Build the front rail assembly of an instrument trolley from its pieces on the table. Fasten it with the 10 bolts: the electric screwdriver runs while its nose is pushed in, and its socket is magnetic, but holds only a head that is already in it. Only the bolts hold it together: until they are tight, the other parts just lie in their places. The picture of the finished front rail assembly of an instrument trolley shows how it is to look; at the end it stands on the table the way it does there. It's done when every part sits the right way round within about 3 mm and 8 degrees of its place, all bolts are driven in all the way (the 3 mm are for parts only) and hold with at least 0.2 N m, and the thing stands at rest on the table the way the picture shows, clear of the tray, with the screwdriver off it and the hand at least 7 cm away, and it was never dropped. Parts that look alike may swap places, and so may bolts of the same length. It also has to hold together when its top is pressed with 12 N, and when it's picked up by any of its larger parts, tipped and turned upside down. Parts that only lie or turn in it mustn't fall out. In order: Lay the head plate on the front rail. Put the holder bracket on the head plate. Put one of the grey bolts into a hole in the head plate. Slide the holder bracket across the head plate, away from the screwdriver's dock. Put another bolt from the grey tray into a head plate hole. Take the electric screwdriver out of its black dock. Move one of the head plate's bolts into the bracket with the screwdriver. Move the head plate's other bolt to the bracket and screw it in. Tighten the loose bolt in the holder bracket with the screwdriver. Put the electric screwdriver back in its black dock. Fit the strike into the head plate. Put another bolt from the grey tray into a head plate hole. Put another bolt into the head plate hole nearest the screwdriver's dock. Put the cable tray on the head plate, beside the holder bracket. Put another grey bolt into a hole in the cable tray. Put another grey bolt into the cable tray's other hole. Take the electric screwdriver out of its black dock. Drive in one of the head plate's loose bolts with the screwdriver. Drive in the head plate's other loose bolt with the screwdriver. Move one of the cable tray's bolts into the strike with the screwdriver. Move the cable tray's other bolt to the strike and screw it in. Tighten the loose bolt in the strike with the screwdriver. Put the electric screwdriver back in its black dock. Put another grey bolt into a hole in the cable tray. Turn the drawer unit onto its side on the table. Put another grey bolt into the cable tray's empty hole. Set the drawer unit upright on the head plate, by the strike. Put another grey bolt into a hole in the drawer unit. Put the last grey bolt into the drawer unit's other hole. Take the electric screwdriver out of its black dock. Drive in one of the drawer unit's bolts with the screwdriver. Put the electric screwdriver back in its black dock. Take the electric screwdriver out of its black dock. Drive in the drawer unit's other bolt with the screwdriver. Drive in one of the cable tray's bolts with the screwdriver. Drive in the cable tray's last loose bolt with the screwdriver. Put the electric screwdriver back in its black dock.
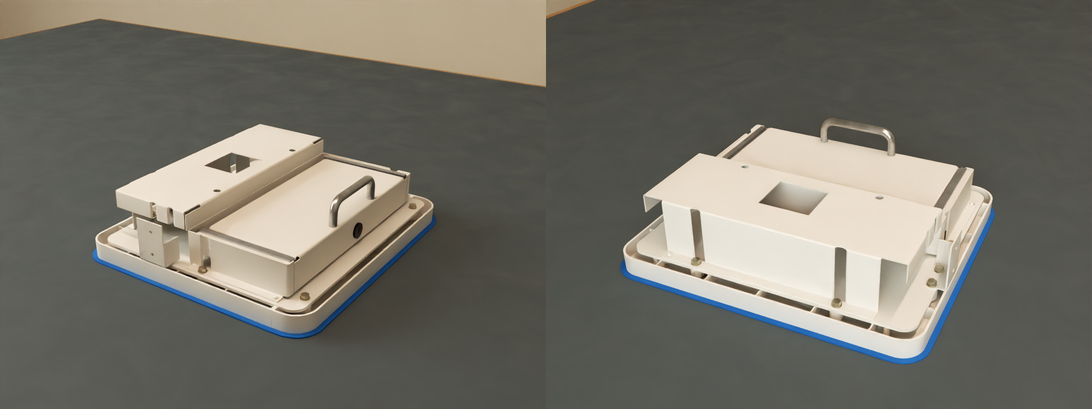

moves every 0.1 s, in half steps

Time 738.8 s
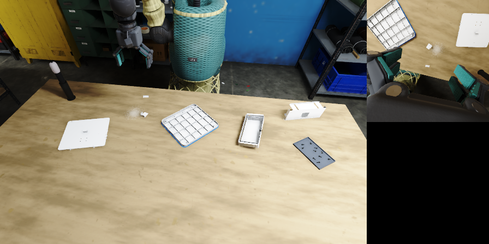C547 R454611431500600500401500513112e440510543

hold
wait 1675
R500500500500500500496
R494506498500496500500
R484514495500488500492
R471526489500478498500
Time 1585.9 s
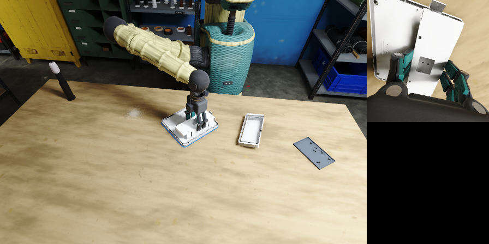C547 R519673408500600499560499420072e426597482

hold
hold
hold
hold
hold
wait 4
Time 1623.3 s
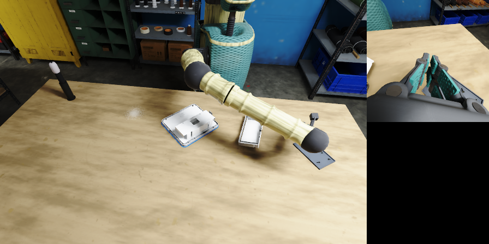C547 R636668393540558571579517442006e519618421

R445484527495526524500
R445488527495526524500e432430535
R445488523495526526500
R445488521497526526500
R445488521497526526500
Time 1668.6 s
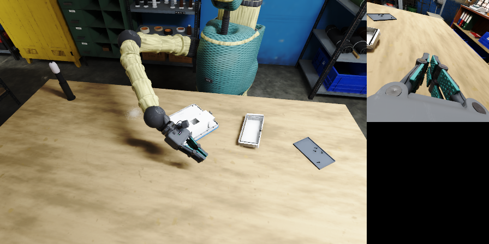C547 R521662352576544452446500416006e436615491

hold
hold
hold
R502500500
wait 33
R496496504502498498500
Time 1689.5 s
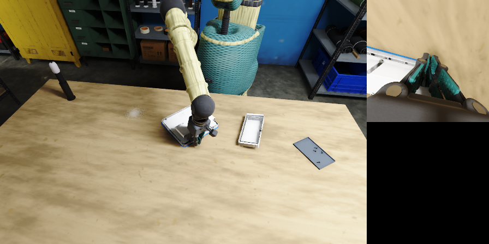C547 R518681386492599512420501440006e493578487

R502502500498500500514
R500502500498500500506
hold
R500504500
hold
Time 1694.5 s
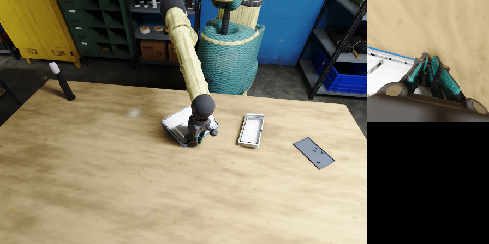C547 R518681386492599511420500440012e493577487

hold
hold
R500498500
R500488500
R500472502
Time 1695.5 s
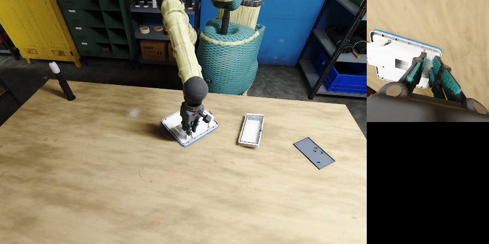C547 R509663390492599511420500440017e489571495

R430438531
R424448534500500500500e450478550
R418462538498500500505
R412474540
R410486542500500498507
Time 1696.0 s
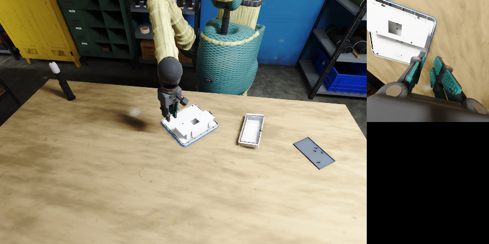C547 R487652400493599509420500440026e475564509

R412494542
R410500544500498500503
R410498544e446500548
R408494544500500500500
R406490542500500500503
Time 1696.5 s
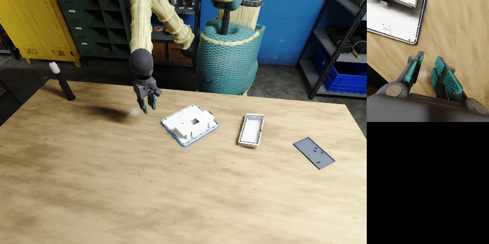C547 R461651411495600508421501439032e460564522

R410484542500500500506
R416480542
R416476542498500500503e458502550
R416472542
R414472544500500500503
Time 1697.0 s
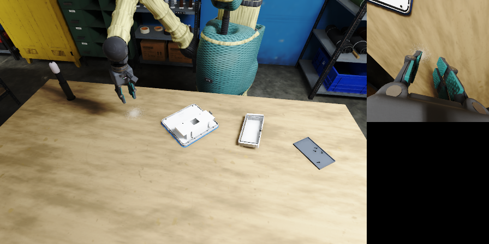C547 R438644423495600507421501439042e449564536

R412474542500500500500
R410474540e462512542
R410474542500500500503
R410476542500500500506
R412476542500500500500
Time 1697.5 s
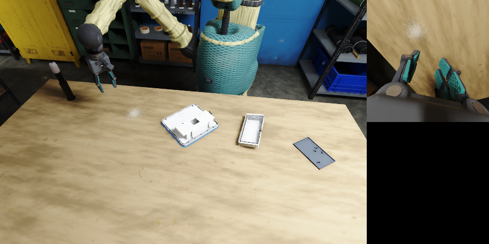C547 R413638434496600506421501439048e439567548

R412474542498500500503
R410472544e468516537
R412472544498500500500
R414474540
R416474538500500500504
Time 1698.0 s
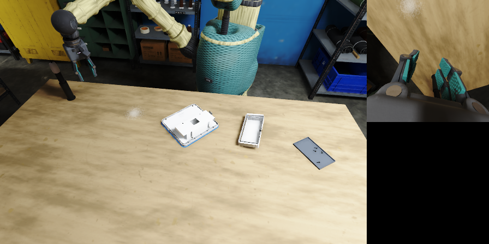C547 R388630446498600504421501439055e431571557

R416474542500500500500
R414472544498500500500e473520521
R412470544498500500500
R412472540498500500500
R412474540
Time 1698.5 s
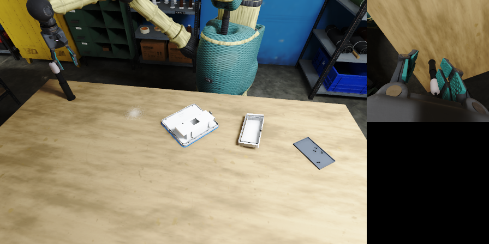C547 R364623457499600502421501439055e424576561

R408474540498502500500
R410474538
R416478534498500500500e477532483
R428486531
R449502526500500500500
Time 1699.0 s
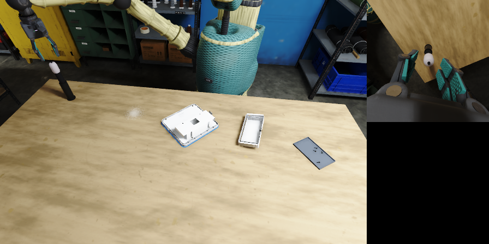C547 R341618467500600500421501439055e418584557

R477516511
R496518502
hold
hold
hold
R502500498
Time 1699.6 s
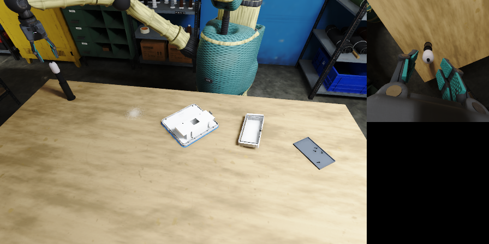C547 R340620468500600501421501439055e417585557

hold
hold
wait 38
R502500500
R500510500
R500522502
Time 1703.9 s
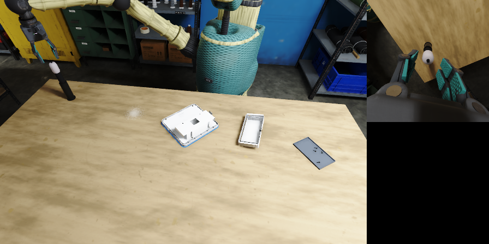C547 R340622468500600501421501439055e417585558

R500536500
R502542500502500500500
R502542498
R502540498
R502538498
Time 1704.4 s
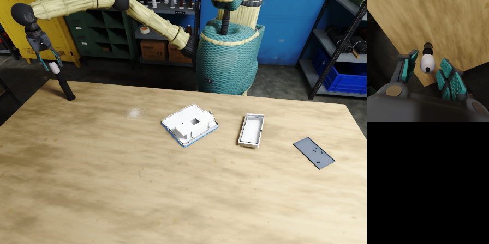C547 R340634468500600502421501439055e415587560

R502534500
R500526500
R500518500
R500510498e492508506
hold
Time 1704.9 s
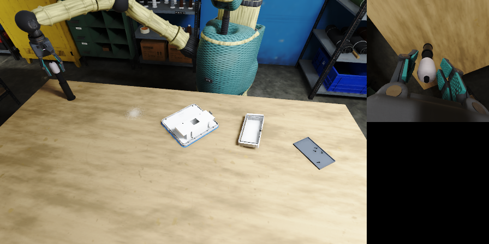C547 R339639467500600502420501439056e413589562

hold
R504498500500500500460
R502498500500500500460
R502498500500500500460
R502498500500500500464
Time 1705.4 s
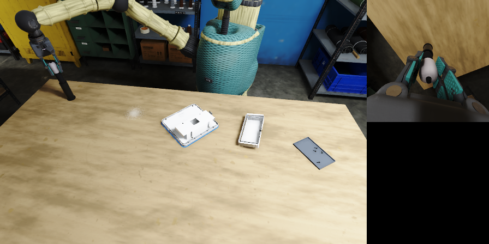C547 R340639467500600501420501439033e413589562

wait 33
R502494500
R502480500
R502460500
R502434498
R500418498
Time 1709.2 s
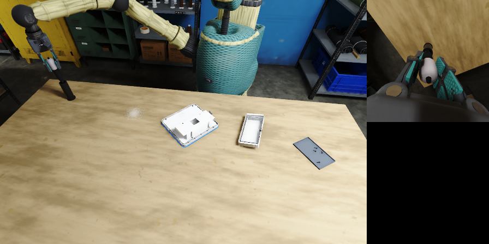C547 R339632467501600501421501439033e415587560

R498410500
R500410498
R504408496
R518420493
R553456482e520476507
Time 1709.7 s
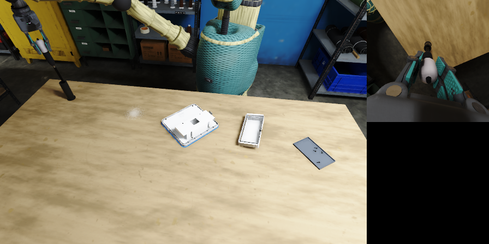C547 R340609467501600501420501439033e420583551

R585488474
R600504469
R602508465
R602512465
R598512467e521478523
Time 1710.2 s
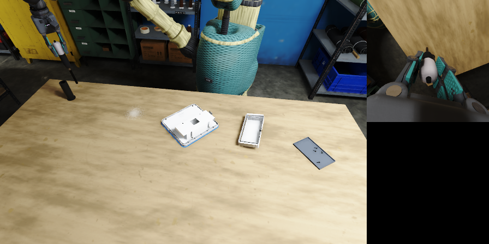C547 R366609458499600502421501439033e427573559

R598512469
R600512469
R602510467
R602510467
R598508467e522482497
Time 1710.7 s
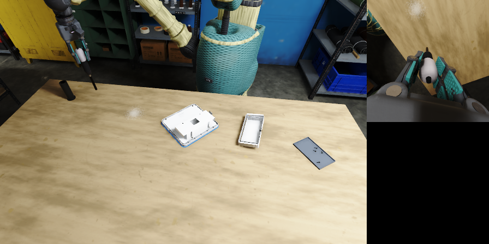C547 R392613450500600502420501439033e434567562

R596506466
R596506464
R596508464498500498500
R596510466
R596512466
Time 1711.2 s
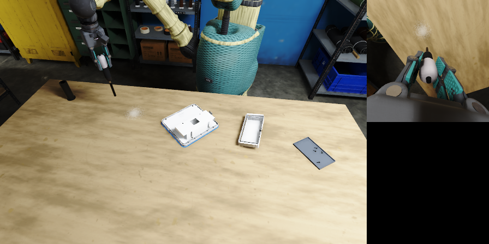C547 R418616441500600501420501439033e442561559

R596512464e529486477
R596510466
R594510466
R594508468
R598510469498498500500
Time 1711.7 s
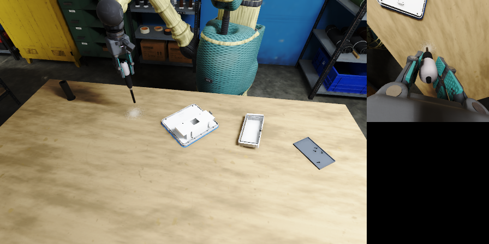C547 R444619432500600501420501439033e452557552

R598508469e535486474
R598504469
R598506469
R602514467
R600522467498502500500
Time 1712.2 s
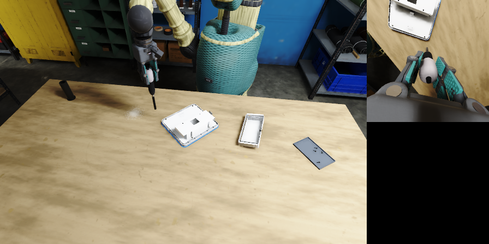C547 R471623423500600500421500439033e464553543

R581530472
R561534479e517502471
R531532489
R506526496
R500510502
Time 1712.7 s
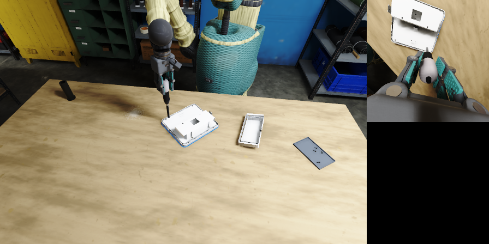C547 R484631419500600500420500439033e469553537

hold
R500496500
hold
hold
hold
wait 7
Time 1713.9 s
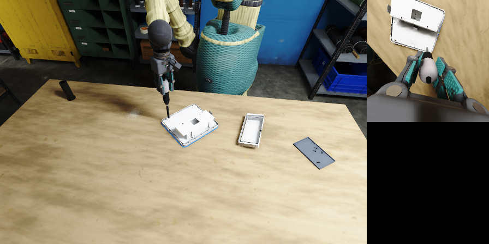C547 R484632419500600500420500439033e469553537

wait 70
R498506500
R494516502
R494520502
R498518500
R502512498
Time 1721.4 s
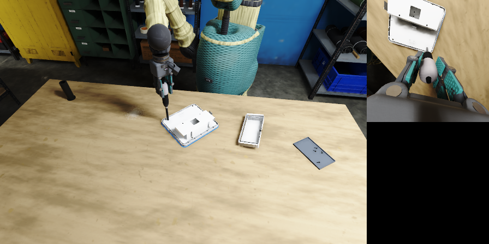C547 R483636419500600500420500439033e468553536

R502506498
R500502500
hold
hold
R502498500
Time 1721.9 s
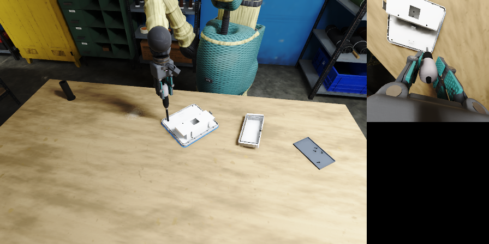C547 R483637419500600500420500439033e468553536

hold
hold
hold
hold
hold
